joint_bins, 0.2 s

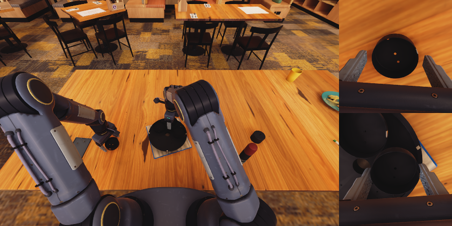R joints -42 64 -34 78 15 52 -60, 531 -9 66, 0 1 -100, 95 -30 0, 73. L joints 6 35 -16 109 -19 31 -121, 416 325 30, 0 0 -100, -89 46 0, 90. Torso joints 479. Base. Head 0 50. Camera 50 2 728, 64 0 -77, 0 -100 0

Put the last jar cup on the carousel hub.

130 131 129 128 128 125 128 146 130 131 128 128 128 124 128 209 128 128 128 128 128 128
